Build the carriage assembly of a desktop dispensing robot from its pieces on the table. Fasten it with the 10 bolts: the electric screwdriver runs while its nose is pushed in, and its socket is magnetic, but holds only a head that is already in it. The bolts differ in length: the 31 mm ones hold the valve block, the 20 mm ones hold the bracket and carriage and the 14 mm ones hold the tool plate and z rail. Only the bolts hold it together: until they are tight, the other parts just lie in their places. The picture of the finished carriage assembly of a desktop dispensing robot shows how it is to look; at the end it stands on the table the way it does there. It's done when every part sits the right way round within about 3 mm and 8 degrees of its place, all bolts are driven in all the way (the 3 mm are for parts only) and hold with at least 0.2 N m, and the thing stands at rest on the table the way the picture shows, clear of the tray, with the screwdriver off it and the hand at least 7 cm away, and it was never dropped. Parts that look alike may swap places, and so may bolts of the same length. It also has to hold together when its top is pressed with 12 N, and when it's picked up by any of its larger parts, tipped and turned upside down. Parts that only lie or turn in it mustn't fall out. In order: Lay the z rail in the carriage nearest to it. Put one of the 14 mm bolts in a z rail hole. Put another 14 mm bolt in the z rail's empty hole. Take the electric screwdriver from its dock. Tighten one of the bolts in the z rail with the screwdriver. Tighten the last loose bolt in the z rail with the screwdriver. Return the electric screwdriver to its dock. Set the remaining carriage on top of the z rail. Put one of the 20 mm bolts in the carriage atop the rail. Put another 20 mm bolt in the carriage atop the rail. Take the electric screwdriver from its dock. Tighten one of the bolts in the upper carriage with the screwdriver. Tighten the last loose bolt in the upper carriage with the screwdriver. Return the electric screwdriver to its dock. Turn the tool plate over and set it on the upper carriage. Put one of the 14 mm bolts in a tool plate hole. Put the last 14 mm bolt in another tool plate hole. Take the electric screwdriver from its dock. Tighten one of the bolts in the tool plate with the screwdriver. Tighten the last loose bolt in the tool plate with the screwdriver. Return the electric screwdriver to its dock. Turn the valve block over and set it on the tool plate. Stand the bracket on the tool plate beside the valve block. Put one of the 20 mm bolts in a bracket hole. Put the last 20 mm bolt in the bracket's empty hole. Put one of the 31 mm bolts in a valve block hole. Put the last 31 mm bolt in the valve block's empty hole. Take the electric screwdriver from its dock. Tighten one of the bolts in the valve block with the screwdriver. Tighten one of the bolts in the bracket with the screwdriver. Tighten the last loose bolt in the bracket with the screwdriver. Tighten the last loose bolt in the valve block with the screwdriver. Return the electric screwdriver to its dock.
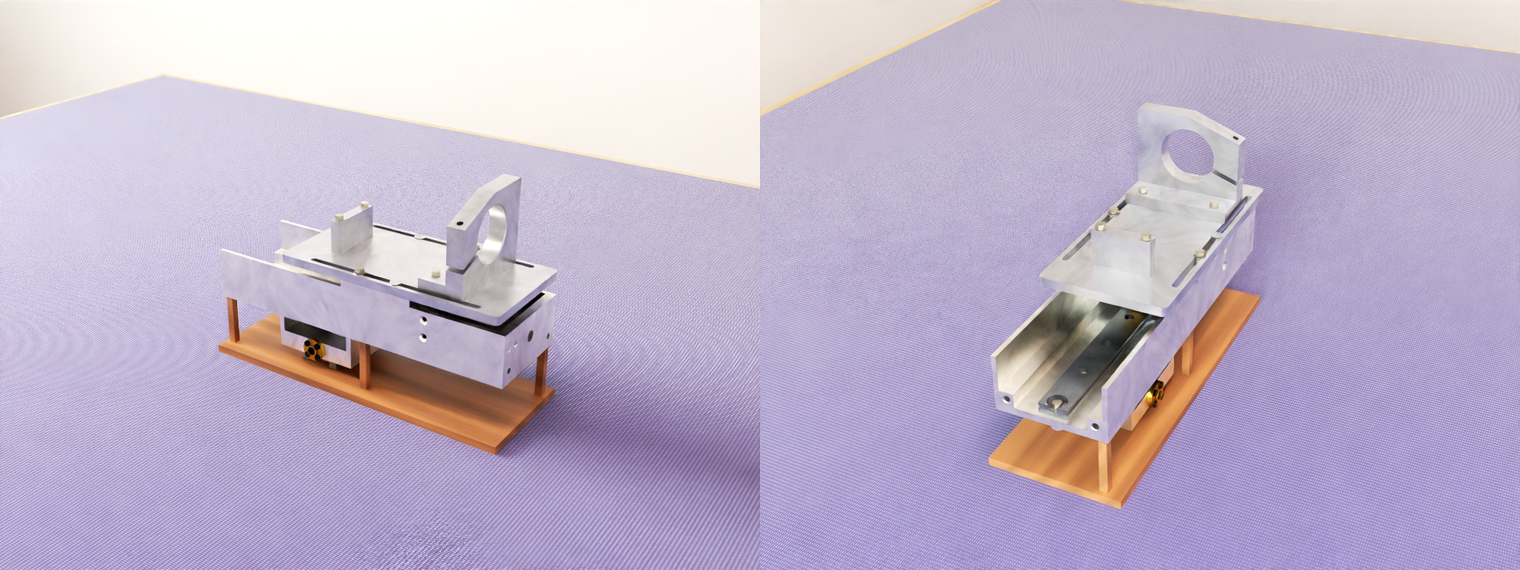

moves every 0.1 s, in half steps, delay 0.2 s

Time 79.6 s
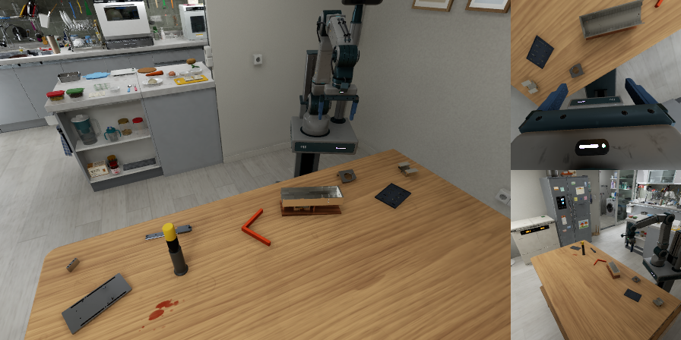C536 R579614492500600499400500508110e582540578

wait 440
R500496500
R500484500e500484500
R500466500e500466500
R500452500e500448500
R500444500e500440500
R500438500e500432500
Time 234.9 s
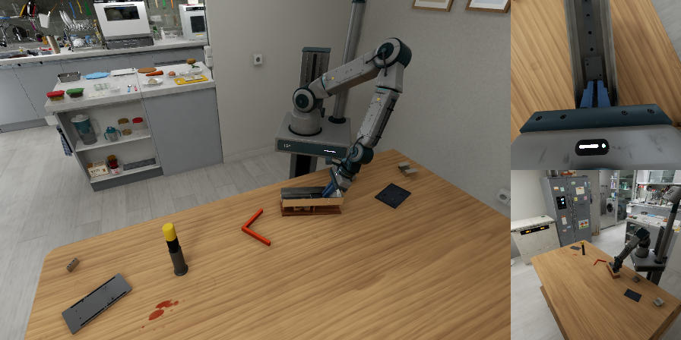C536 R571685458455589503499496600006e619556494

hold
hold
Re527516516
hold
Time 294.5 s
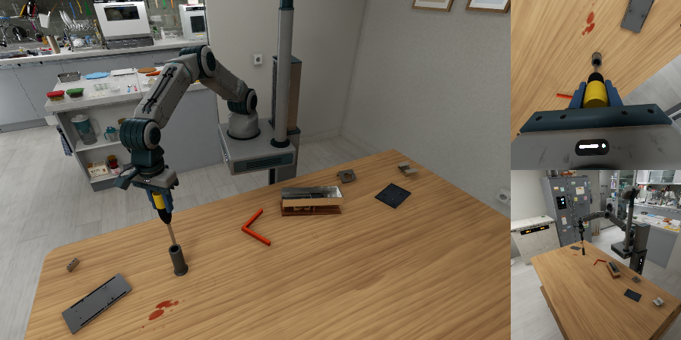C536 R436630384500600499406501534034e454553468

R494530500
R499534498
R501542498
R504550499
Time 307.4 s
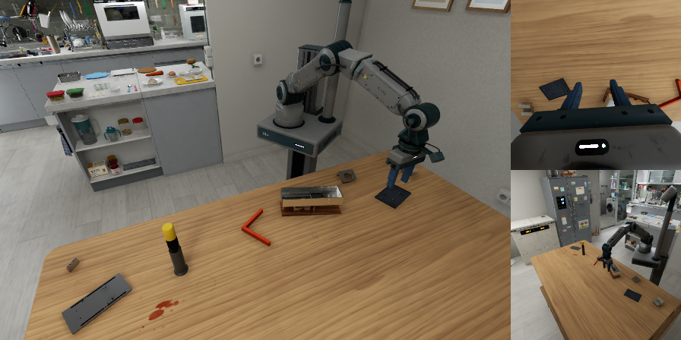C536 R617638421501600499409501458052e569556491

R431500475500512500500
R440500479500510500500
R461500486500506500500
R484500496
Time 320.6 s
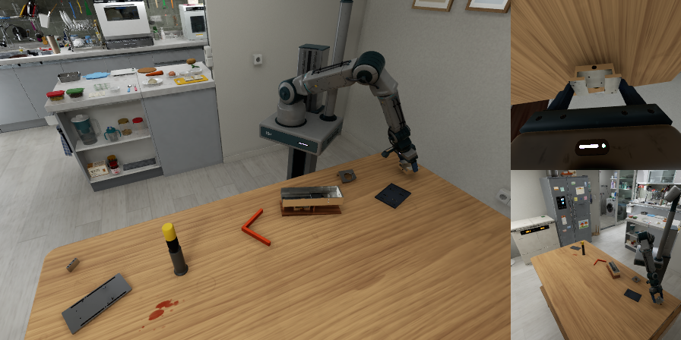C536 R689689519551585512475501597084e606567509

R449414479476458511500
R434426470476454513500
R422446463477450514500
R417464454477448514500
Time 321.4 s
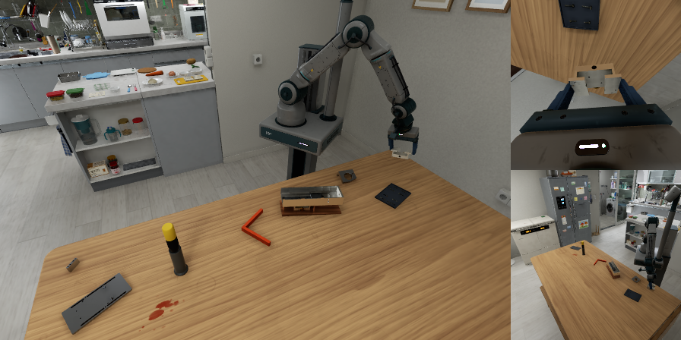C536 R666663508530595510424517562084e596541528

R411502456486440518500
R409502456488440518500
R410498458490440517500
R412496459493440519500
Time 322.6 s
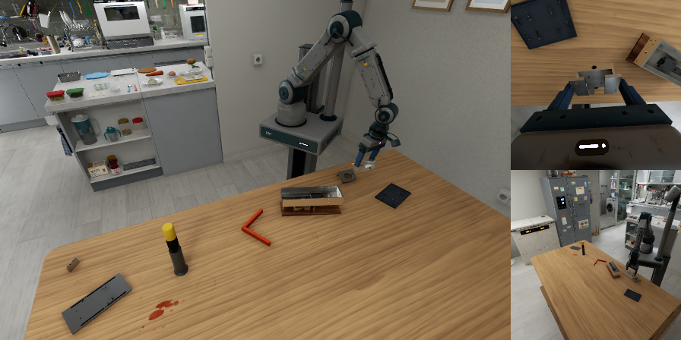C536 R613662484485599502419489442084e580536520

R408500459512446520500
R409500460513446519500
R410500458513448519500
R409504456515452519500
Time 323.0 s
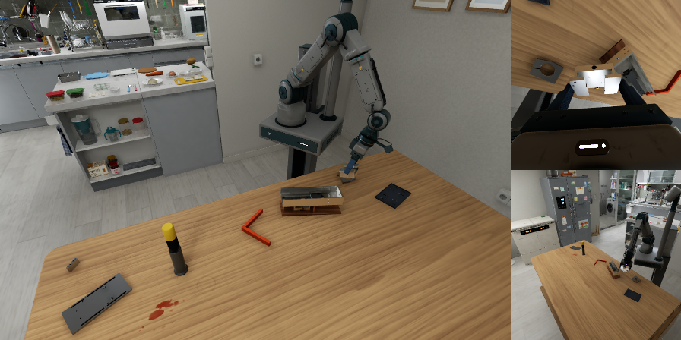C536 R594663475471596501450485415084e575538515

R411510454515456519500
R411516454515458519500
R420522457514466515500
R435526468511474511500
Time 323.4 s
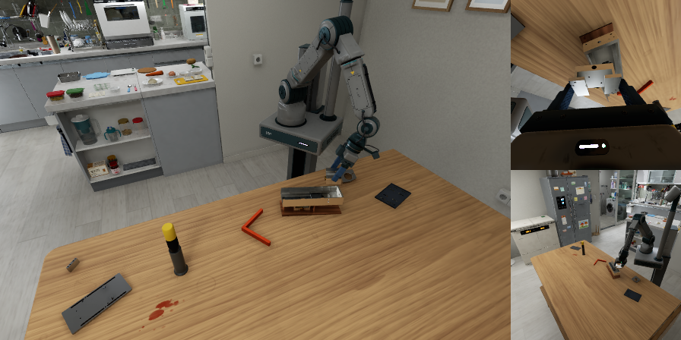C536 R575664466459591499484491402084e570540509

R464530481506484507500
R488528495
R501516502
R501504502500500500500
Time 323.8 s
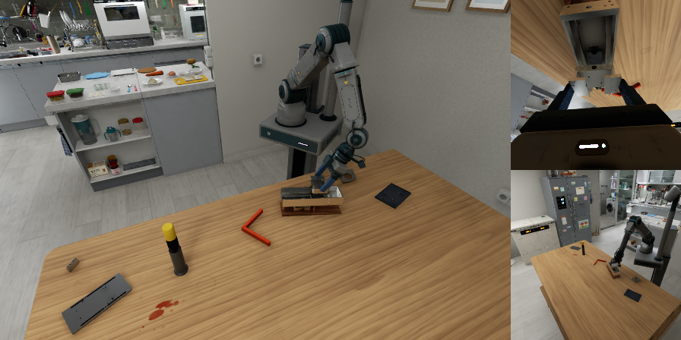C536 R562669459452587497504499400084e568545503

hold
hold
hold
hold
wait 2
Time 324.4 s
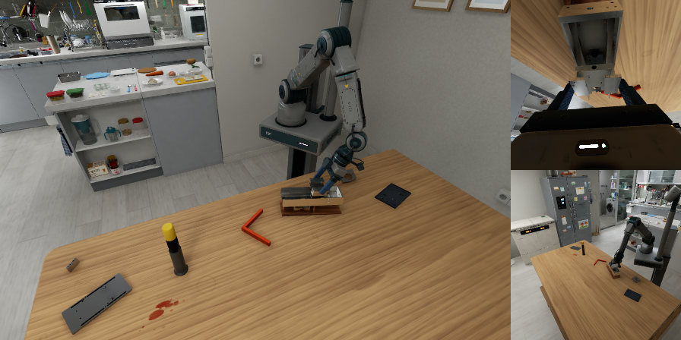C536 R562671459451587497505499400084e568546502

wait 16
R500500500
R500504500501500502500
R501508498
R501510498501500502500
R500508500
R499504502
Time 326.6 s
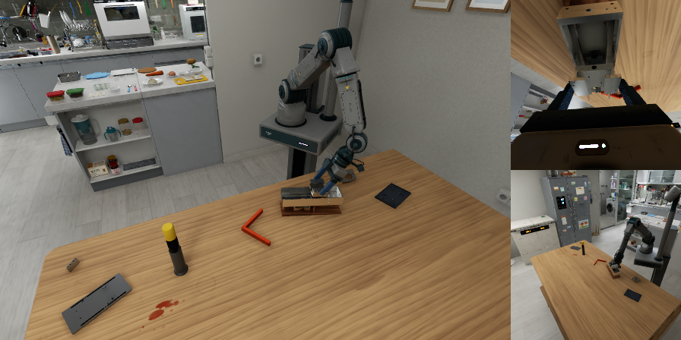C536 R562673459451587497505499400084e569547501

R499502502
hold
R499502498
hold
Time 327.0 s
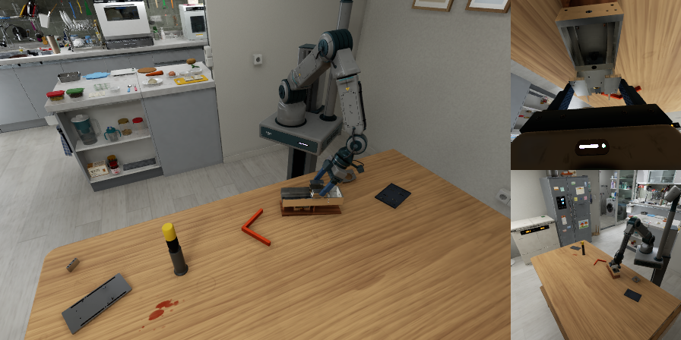C536 R562673459450587497505499400084e570548500

hold
hold
R500504500
R499506498
R498510499500500500500
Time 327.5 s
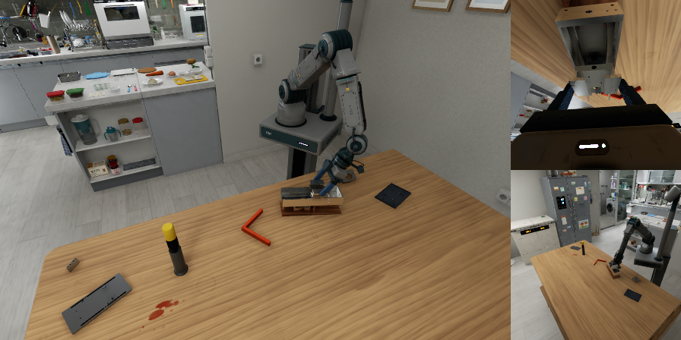C536 R562674459450587498505500400084e569548500

R498510501
R500510500
R500510500
R500510500
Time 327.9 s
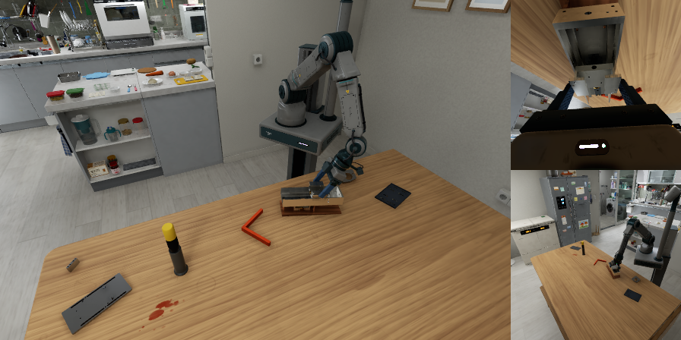C536 R562676458450587498505500400084e570549499

R500510500
R500508500
R500506500
R499504502
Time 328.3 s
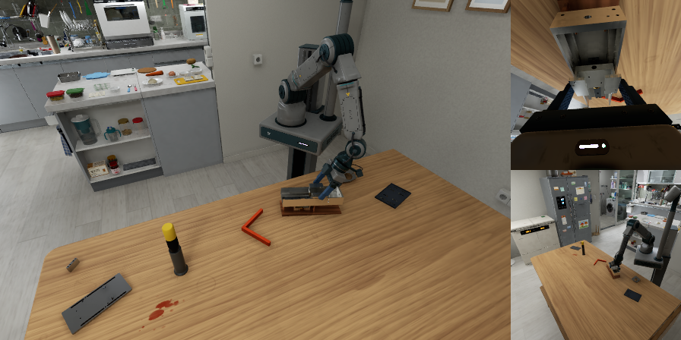C536 R562678458450587498504500400084e571551498

R501504502
hold
hold
R498500501
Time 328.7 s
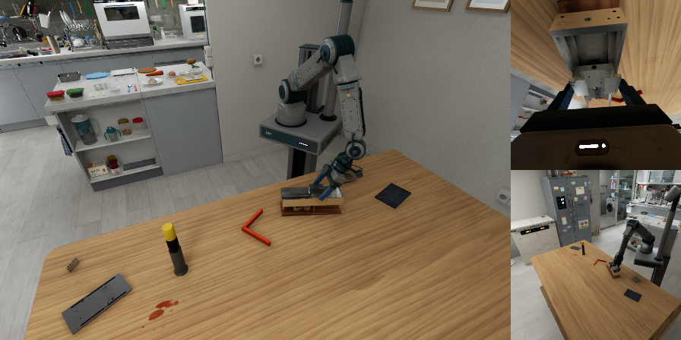C536 R562679458450587497505500400084e571552498

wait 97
R498500501500500500514
R498500501500500500511
hold
hold
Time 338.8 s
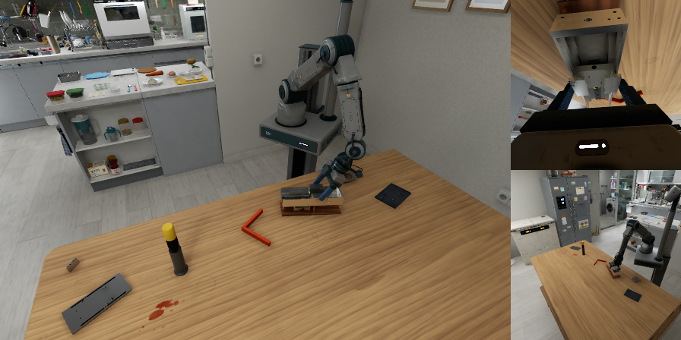C536 R562679458450587498505500400093e571552498

R500496500
R500484500
R506470500496504499500
R519462503486516495500
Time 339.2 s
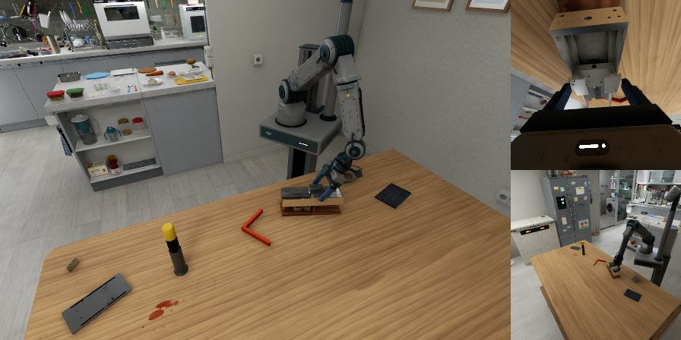C536 R562679458450587498505500400095e571552498

R537462507477528490500
R554470508468540482500
R564480508463548477460
R566488507460554475460
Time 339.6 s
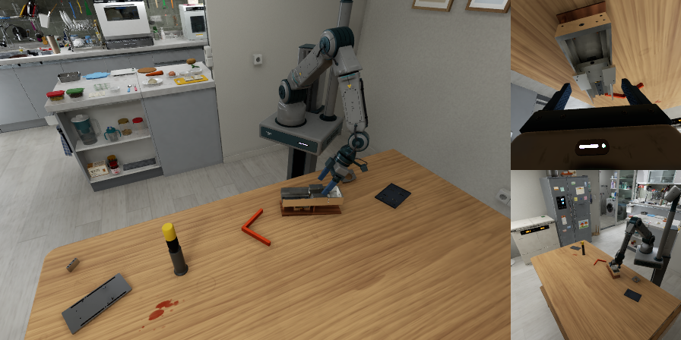C536 R565672459453588495494491401095e571546503

R562494508462556475460
R560496509466556472460
R558496507467556470460
R558496507468556467487
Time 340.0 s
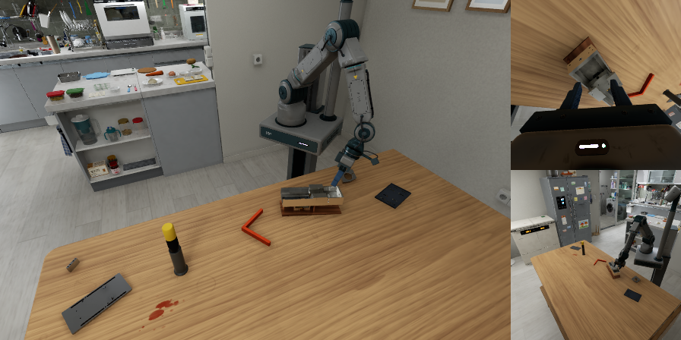C536 R580670461466593484452468418039e576542510

R556496508472558466500
R553498506474558464500
R549500505476558463500
R550502507477558461500
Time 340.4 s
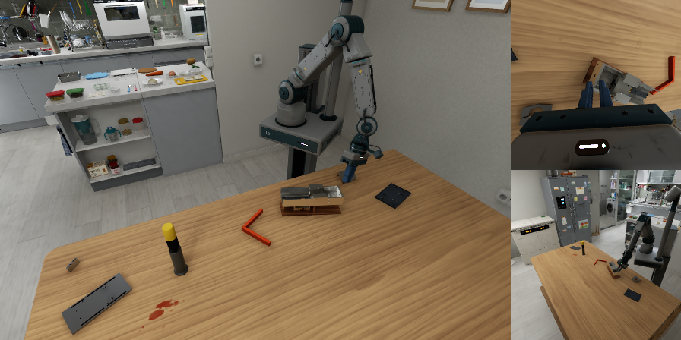C536 R592669462479595475418469452011e582539517

R549502505481558460500
R547500506483556459500
R547500506487556458500
R548498508488556456500
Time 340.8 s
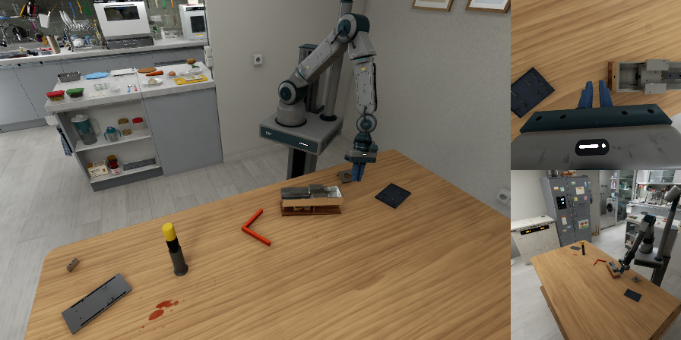C536 R602669463492594467401487489011e590539525

R547500506489556453500
R550500507493556452500
R550500509495554452500
R550502507497552451500
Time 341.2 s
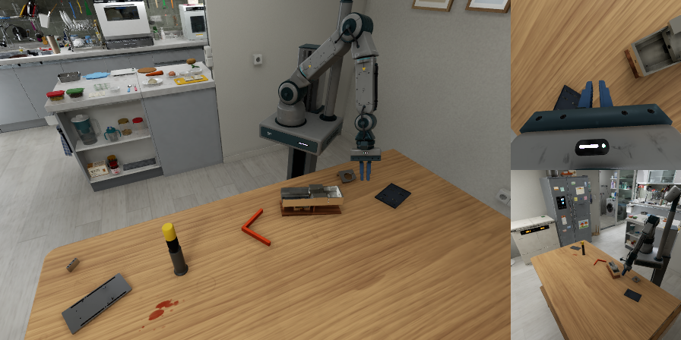C536 R613669464508590458408523533011e595539530

R550504507501550450500
R548504508503550449500
R548504508504550447500
R550508507508548446500e494514469
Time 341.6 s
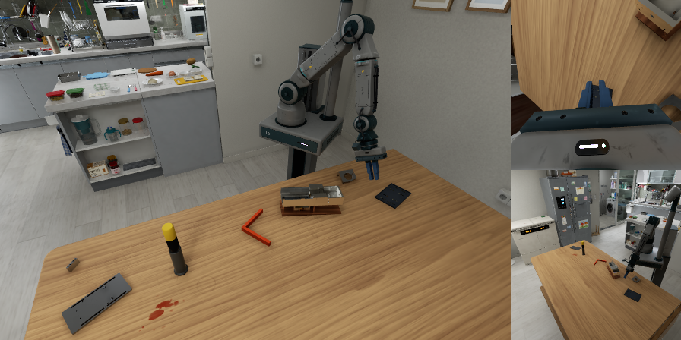C536 R622669465520586452434548559011e596540530

R551510503510546445500
R551514503512544445500
R551518505514544444500
R552522507516542444500
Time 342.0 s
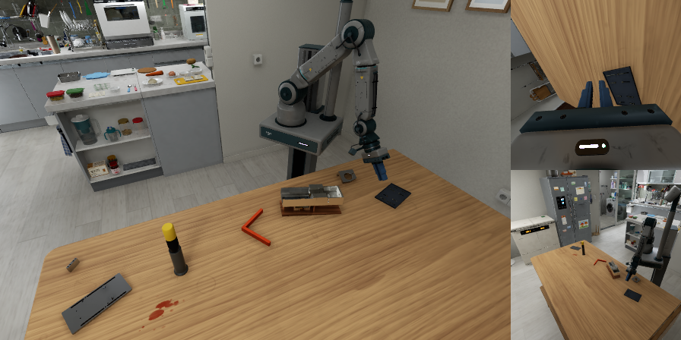C536 R634671466535577446486561578011e595543524

R550528507518540443500
R543538507520536443500
R538546504522534442500e493578421
R534554503524534442500
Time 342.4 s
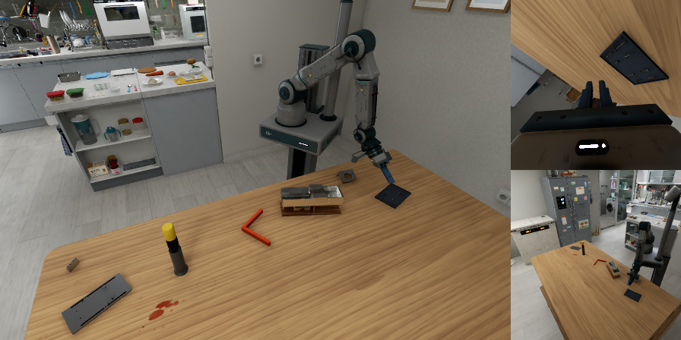C536 R644676467547567442532548582011e594551513

R528560503524530444500
R516562504522524451500
R507554504517518462500e458600428
R503542503510510477500
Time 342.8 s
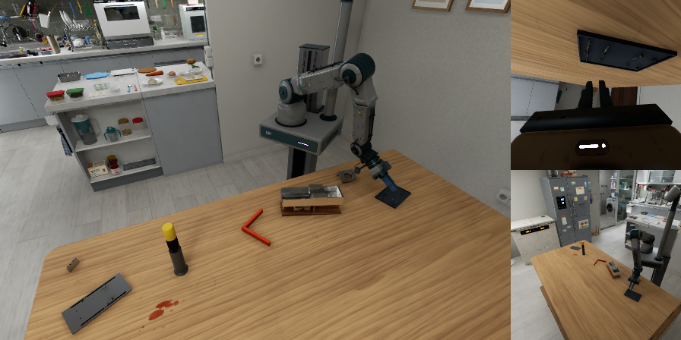C536 R650687467558556440564515576011e592568496

R500528500505504486500e470552465
hold
hold
R500500500500500500500
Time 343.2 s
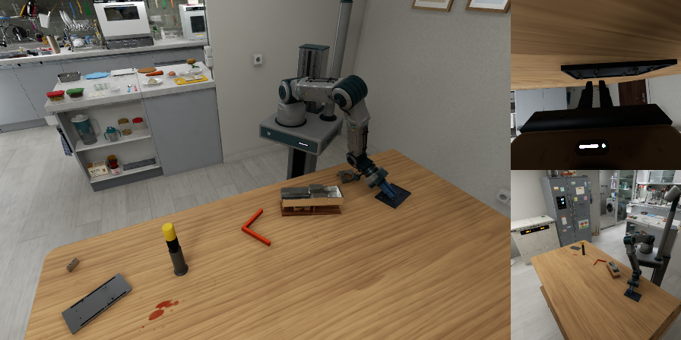C536 R650695468562550440570500571011e585584486

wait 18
R500502500
R503510497e494514493
R505516495e489524489
R507514494e484524486
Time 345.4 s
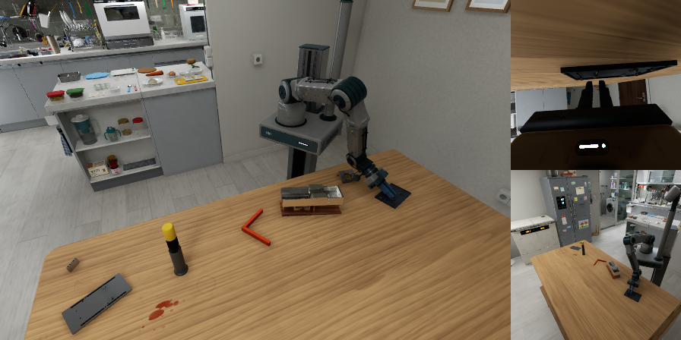C536 R650695468562550440570500571011e585585485

R507508494
R503506497
R502504499
R501508502
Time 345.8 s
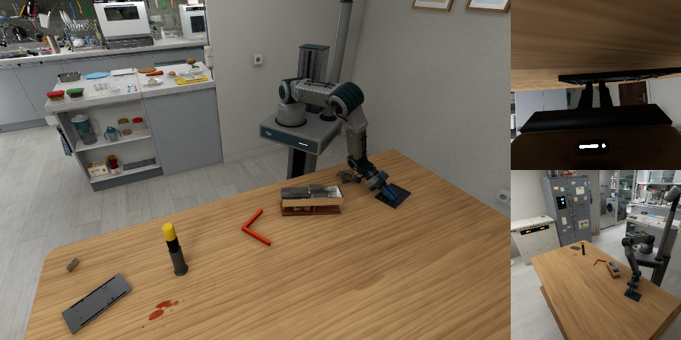C536 R652698466562550439570500571011e582590483

R501510502
hold
hold
hold
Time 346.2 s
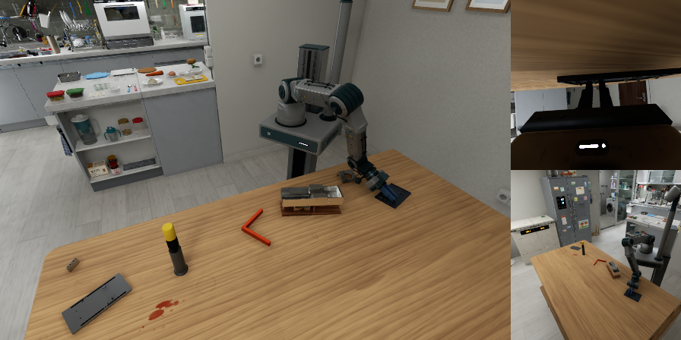C536 R652698466562549439570500571011e582590483

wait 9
R498508501
R496504501
hold
R495504503
R497506505
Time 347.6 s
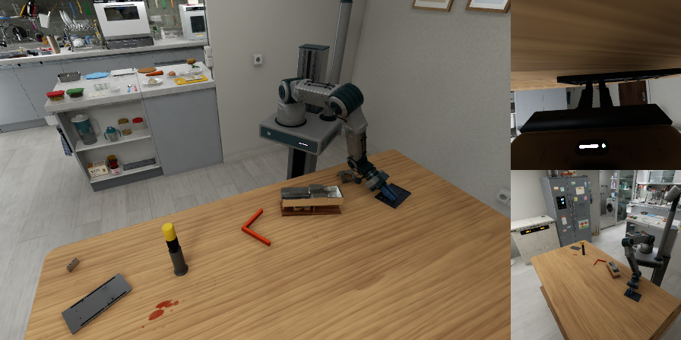C536 R652698466562549439570500571011e582590482

R497510505
R499512502
hold
hold
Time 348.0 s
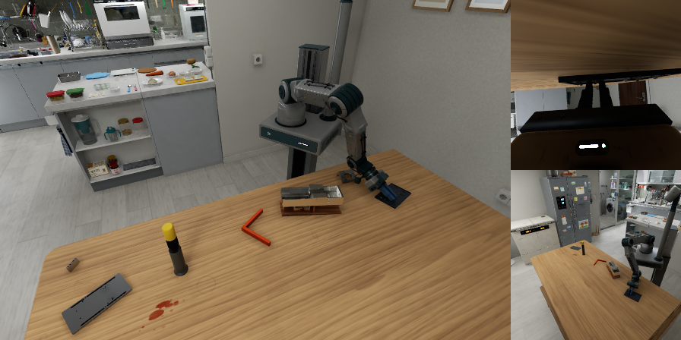C536 R651698467562549439570500571011e582591482

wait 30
R499512502503500503489
hold
hold
hold
